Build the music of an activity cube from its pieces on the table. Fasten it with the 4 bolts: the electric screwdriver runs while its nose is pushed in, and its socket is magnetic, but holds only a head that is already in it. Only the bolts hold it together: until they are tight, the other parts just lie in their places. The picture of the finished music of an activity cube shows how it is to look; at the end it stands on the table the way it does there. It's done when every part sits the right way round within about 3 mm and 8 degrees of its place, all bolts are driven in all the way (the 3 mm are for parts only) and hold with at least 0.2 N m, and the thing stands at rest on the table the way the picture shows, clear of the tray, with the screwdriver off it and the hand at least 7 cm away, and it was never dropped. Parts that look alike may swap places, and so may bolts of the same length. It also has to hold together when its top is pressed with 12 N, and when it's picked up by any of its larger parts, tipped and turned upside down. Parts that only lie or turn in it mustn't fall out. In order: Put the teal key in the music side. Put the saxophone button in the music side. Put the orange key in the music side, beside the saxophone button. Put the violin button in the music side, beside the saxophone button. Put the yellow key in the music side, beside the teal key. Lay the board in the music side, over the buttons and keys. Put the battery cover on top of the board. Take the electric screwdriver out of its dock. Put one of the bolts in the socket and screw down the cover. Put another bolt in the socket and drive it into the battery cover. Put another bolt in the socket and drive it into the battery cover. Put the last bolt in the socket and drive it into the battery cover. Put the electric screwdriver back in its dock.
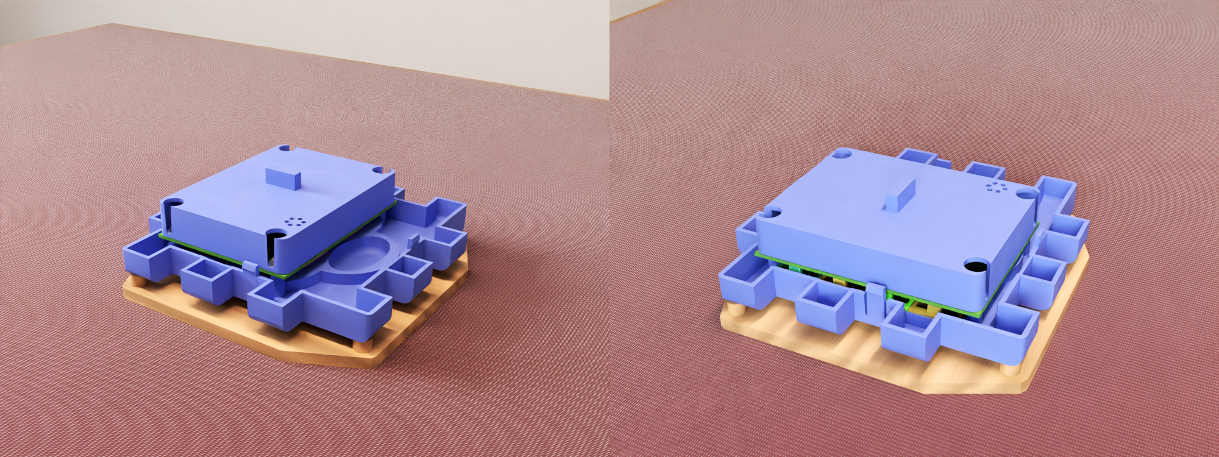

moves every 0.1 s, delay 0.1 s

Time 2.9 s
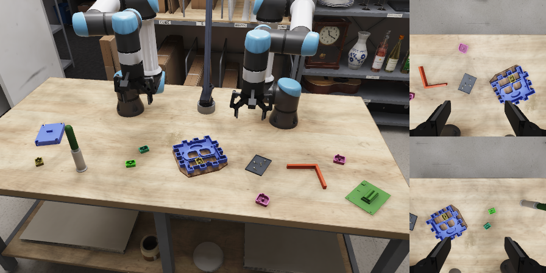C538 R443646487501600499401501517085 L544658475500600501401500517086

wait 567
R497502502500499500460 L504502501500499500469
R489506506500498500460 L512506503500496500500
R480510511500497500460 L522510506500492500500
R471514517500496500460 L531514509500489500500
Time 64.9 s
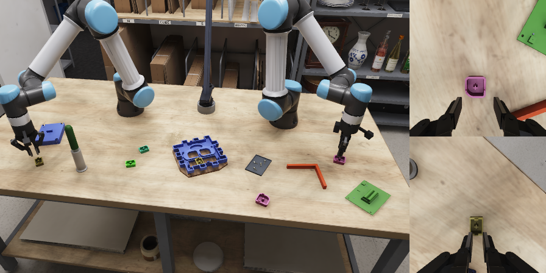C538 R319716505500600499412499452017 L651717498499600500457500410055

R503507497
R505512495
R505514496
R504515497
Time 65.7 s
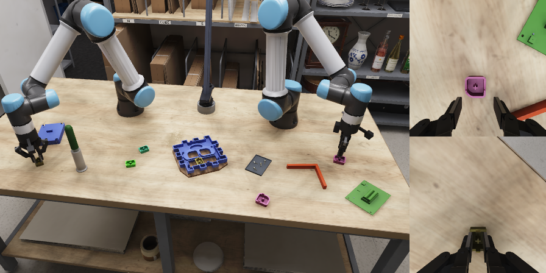C538 R321725503500600500412500452017 L651717498499600500457500410055

hold
hold
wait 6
R500500500500500500483
hold
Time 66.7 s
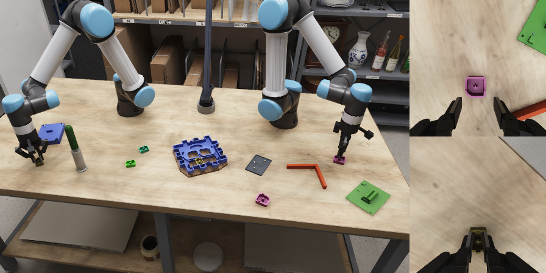C538 R321725503500600500412500452017 L651717498499600500457500410055

hold
hold
R500498500
R500490500
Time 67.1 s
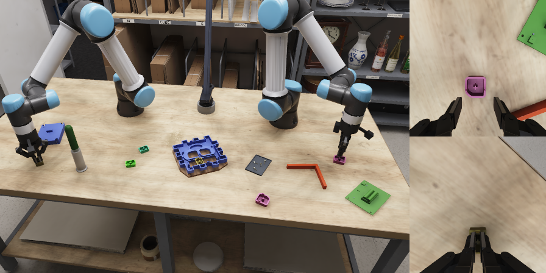C538 R321725503500600500412500452007 L651717498499600500457500410055

R499483500
R499480500
R499484500
R500491500
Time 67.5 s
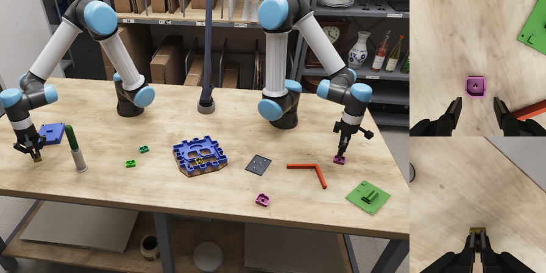C538 R320718503499600499412499452007 L651717498499600500457500410055

hold
R500499500
hold
hold
hold
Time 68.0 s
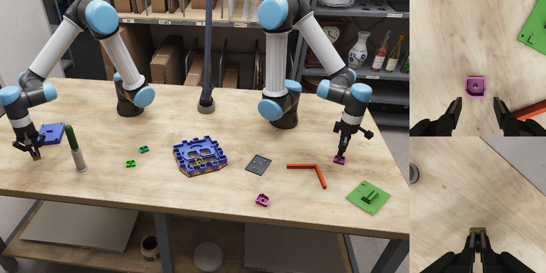C538 R320717503500600500412500452007 L651717498499600500457500410055

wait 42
R500499500
R500492500
R501482500
R507469503500497500500
R515461508501493499500
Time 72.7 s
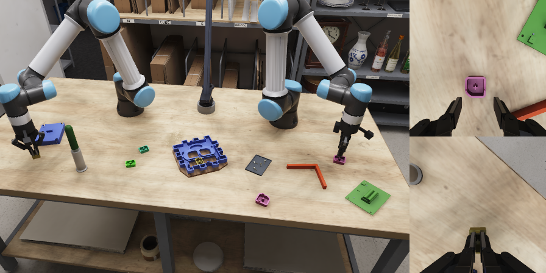C538 R321713503500600499412499452007 L651717498499600500457500410055

R525461515500489500500
R533469521501485500500
R538471523501483500500
R540472523501482499500
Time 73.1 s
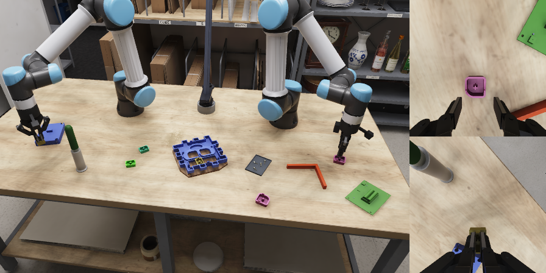C538 R331698508499600499421499439007 L651717498499600500457500410055

R540472522500482499500
R541474520501482499500
R543477518501481499500
R546480516501479499500
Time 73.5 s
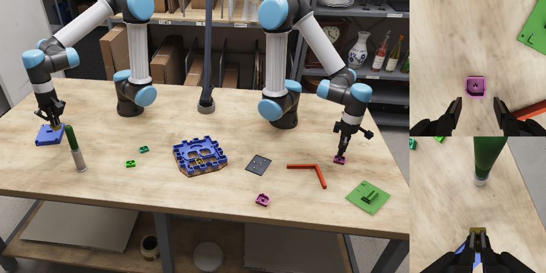C538 R348686517499600499440499420007 L651717498499600500457500410055

R549484513501478499500
R549489511501478499500
R551492508500477499500
R553496505500477499500
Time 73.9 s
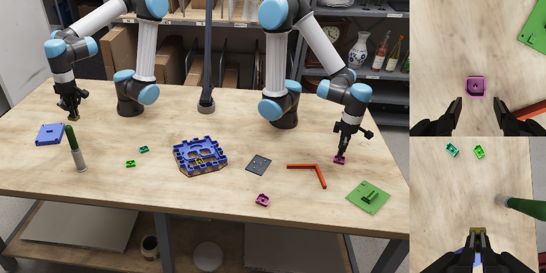C538 R369679523499600500468499405007 L651717498499600500457500410055

R553501500500477499500
R554504497500477499500
R552509494500477499500
R549512492500477499500
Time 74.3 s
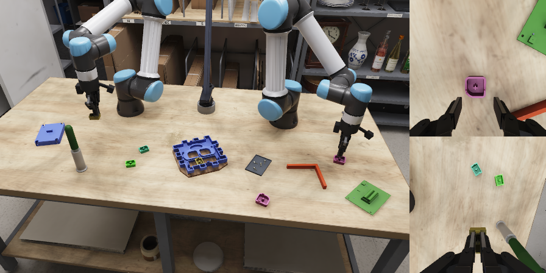C538 R392678523499600499502499400007 L651717498499600500457500410055

R549513492500477499500
R551512493500478499500
R552512492500478499500
R553512491499477499500
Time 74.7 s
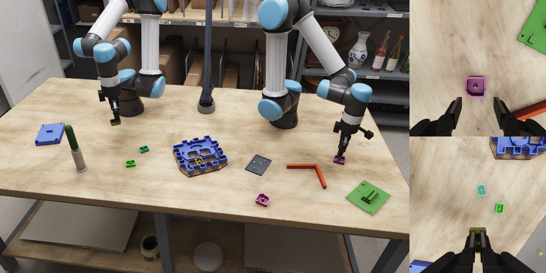C538 R414683519499600500536500407007 L651717498499600500457500410055

R554512491499477499500
R554512492499478499500
R553513493500478499500
R552514494500478499500
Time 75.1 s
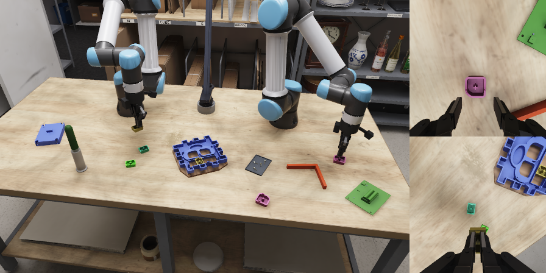C538 R437688515499600499565500424007 L651717498499600500457500410055

R551515493500478499500
R551514492500478499500
R552514492500477499500
R550513493499477498500
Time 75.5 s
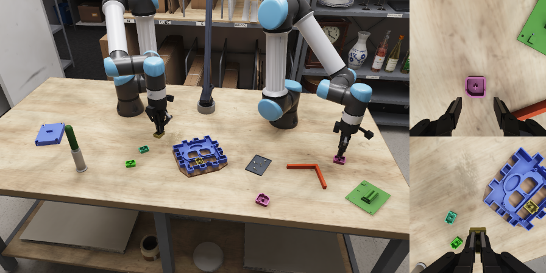C538 R459694512498600500586501449007 L651717498499600500457500410055

R551512493500477499500
R552511492500478499500
R552511491500478499500
R551511489499478499500
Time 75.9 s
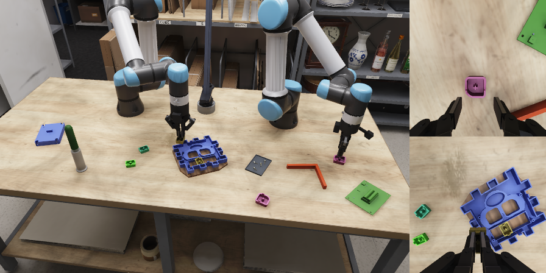C538 R481699508499600500598501481007 L651717498499600500457500410054

R551512490500478499500
R549513492500478499500
R541518494500481499500
R532524495499486499500
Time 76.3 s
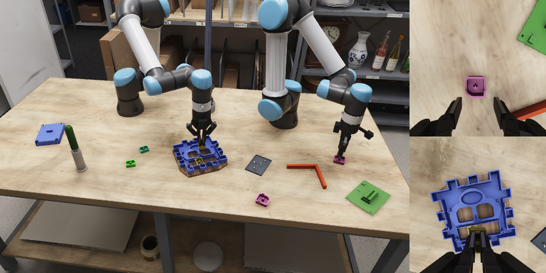C538 R502704504499600500599501514007 L651717498499600500457500410054

R519525497499492499500
R508522498
R502514499500499499500
hold
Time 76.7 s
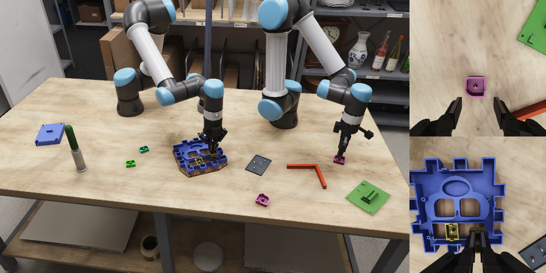C538 R512714502499600499596501528007 L651717498499600500457500410054

hold
hold
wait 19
R500503500
R500505499
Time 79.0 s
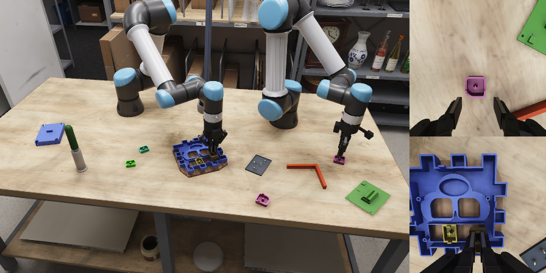C538 R512715502500600499596501529007 L651717498499600500457500410054

R500505499
R500504499
R500504500
R499504500
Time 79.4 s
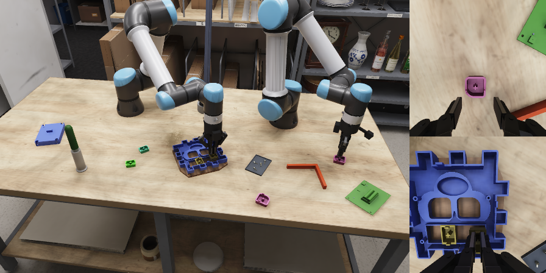C538 R512717502500600499596501529007 L651717498499600500457500410054

R500504500
R500505499
R500506499
R500506500
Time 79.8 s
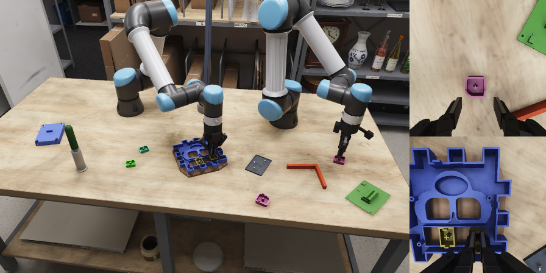C538 R512719502500600499596501529007 L651717498499600500457500410054

R500505500
R500505500
R500505500
R501504500
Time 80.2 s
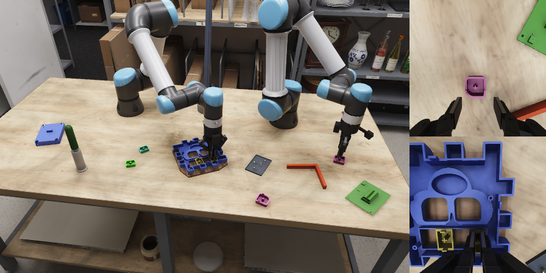C538 R512721501500600499596501529007 L651717498499600500457500410054

R501502500
R500500500
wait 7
R500500500501500500514
R500500500501500500510
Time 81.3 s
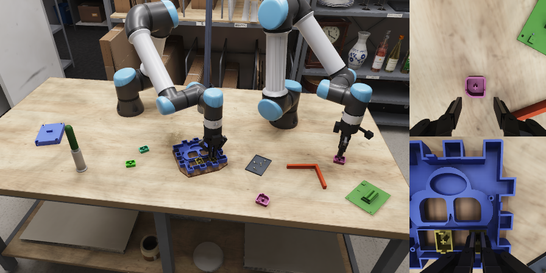C538 R512722501500600499596501529007 L651717498499600500457500410054

hold
hold
R500499500
R500493500
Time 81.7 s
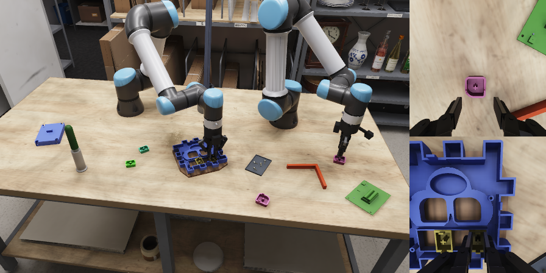C538 R512722501500600500596500529018 L651717498499600500457500410054

R500487501
R500482501
R500479501
R500480500
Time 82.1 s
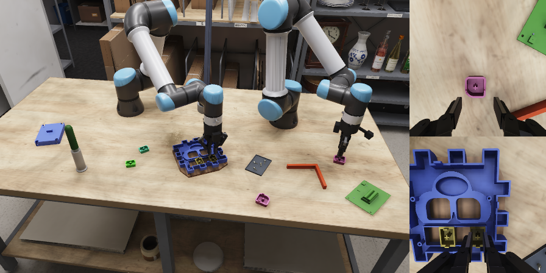C538 R512717502500600500596500529018 L651717498499600500457500410054

R501483499
R500492499
hold
R500500500
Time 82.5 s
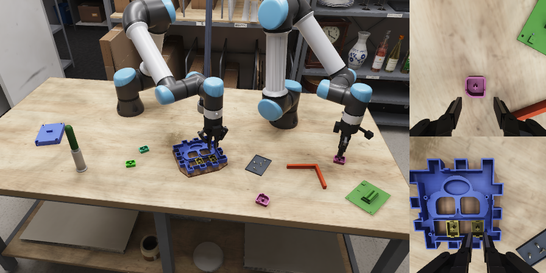C538 R512710502500600500596500529018 L651717498499600500457500410055

hold
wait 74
L500502501
L501507502
L502512503500500499500
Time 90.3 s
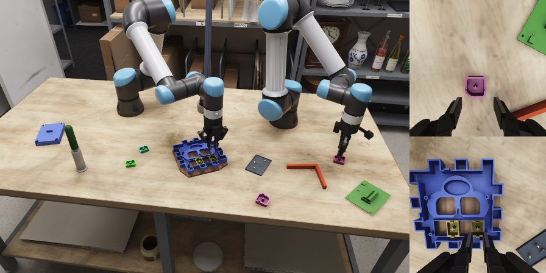C538 R512710502500600500596500529018 L651717498499600500457500410055

L502515503
L501514502
L501512501
L501508500
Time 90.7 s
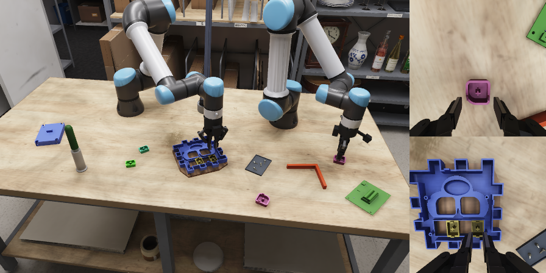C538 R512710502500600500596500529018 L652723499500600500457500410054

L500505500
hold
hold
hold
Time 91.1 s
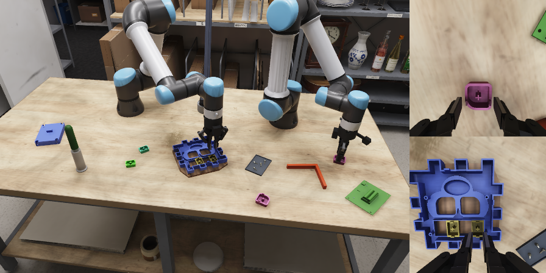C538 R512710502500600500596500529018 L652725499500600500457500410055

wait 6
L500500500500500500476
hold
hold
hold
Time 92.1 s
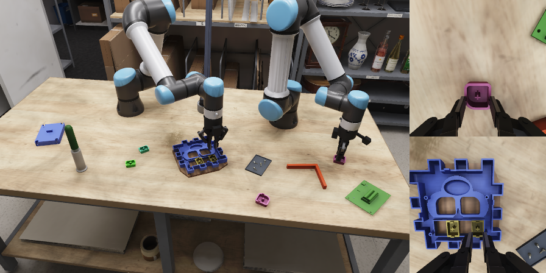C538 R512710502500600500596500529018 L652725499500600500457500410042

L500499500
L500493500
L499486500
L499483500
L500483500
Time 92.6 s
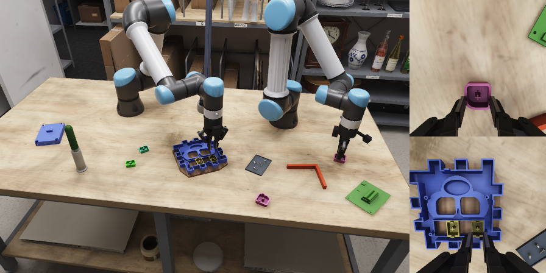C538 R512710502500600500596500529018 L652722499500600500457500410042

L501489500
hold
hold
hold
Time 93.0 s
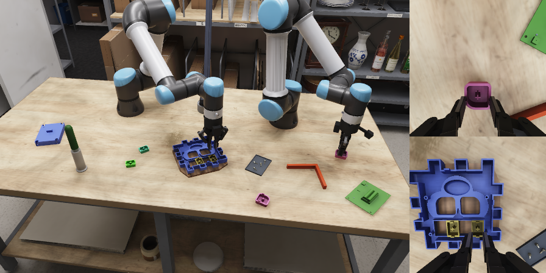C538 R512710502500600500596500529018 L652718499500600500457500410042

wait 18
R497500501500502500500 L499497500
R489500503500506500500 L499488500
R478499505499511500500 L496478499500499500500
R465498508499517500500 L485470494500498500500
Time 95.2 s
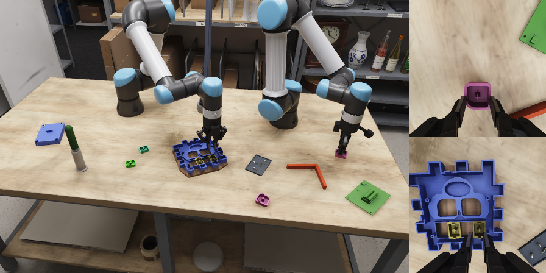C538 R510710502500600500597500525018 L652716499500600500457500410042

R456497511500521500500 L472470490500496500500
R451498514500524500500 L460482487500495500500
R449498516500525500500 L451494486500494501500
R447498515500525500500 L449501487500494501500
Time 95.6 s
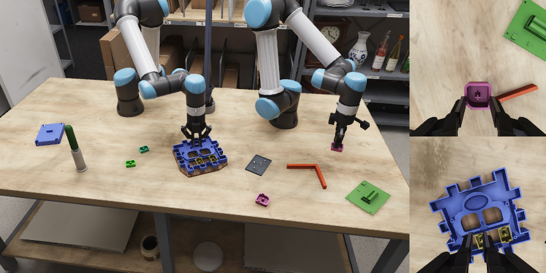C538 R492709507500600499600500494018 L640705496501600500462500408042

R445497514500526500500 L449501488500493501500
R445496514501526501500 L448502489500493501500
R445496513501525501500 L446502491500493501500
R447497513501525501500 L446500494499493502500
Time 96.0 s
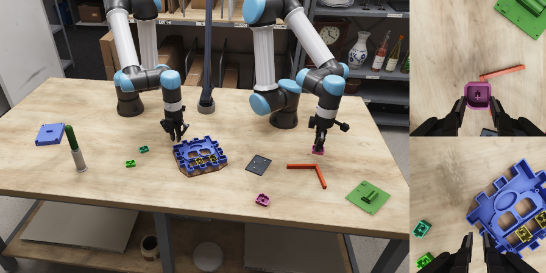C538 R469708514501600499590499457018 L618705491501600501472501404042

R446498513501526501500 L445499497499493502500
R446499512500525501500 L445500501499494501500
R449503510500523501500 L447501504500494501500
R458512508501521501500 L447502506500493501500
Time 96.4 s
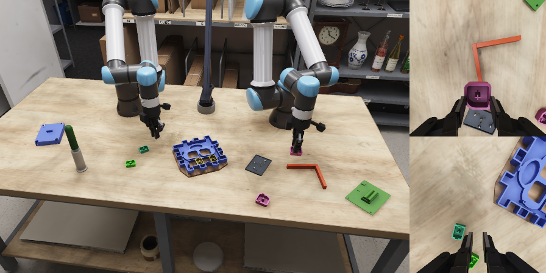C538 R446707521502600499568498427018 L594705491501600501481501402042

R468521505501516501500 L447503507500493502500
R483523502500508501500 L449502507500493502500
R494519501500503501500 L450501507500493501500
R499510500 L449502505500493501500
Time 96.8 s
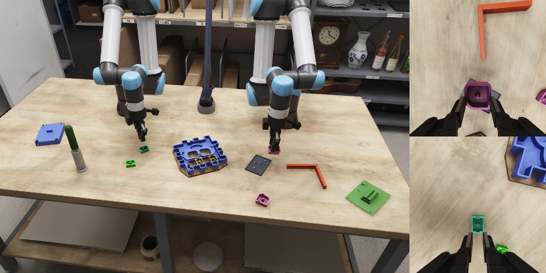C538 R432715523502600499549498413018 L572706494501600501492501400042

L449502504500493502500
L447503506500493502500
L447503507500494501500
L446503506500493501500
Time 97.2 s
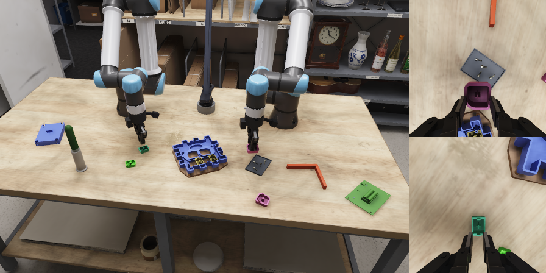C538 R432717523501600499549499413018 L550706498501600501502501400042

L446502506500493502500
L447502506500493502500
L447502506500493501500
L445502505500493501500
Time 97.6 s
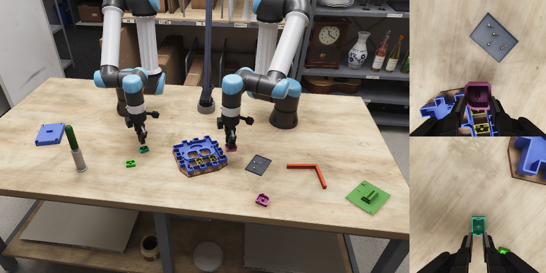C538 R432717523501600499549499413018 L527707501501600501513501401042

L443501504500493501500
L446500505500494502500
L449502505500494502500
L458507504500494502500
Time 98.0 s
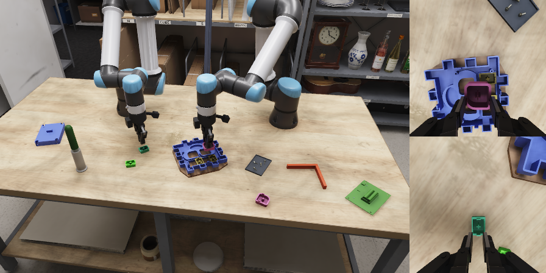C538 R432717523501600499549499413018 L503707505501600502523501403042

L469514503500496501500
L483518501500498501500
L494519499
L499511499
